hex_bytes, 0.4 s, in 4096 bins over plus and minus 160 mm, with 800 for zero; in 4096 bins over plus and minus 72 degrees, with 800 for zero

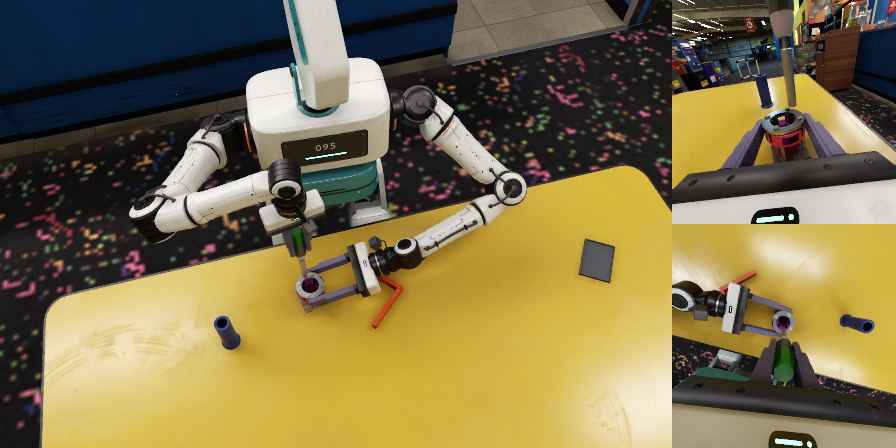R -140 1144 681, 0 100 0, -93 0 -37, 28. L -128 1317 665, -95 22 -22, -23 0 97, 72. Base. Camera 1379, -4 84 54, 100 5 0

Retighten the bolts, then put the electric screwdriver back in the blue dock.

8428FF84D800800800DC7800800800800800800529800800800
